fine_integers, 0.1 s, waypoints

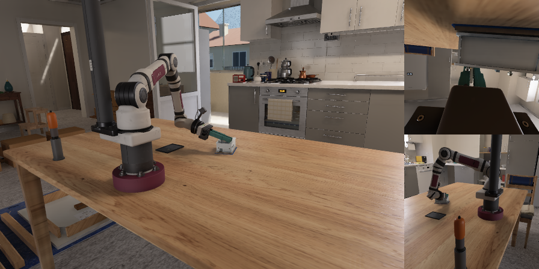R 420 -79 62, 23 -93 -28, 97 24 0, 6. Camera -507 -701 372, 74 62 -25, 63 -77 -3
42034,-7907,6208,12097,15412,-9083,620

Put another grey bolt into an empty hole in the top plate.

42063,-7727,6099,11668,14796,-9382,39
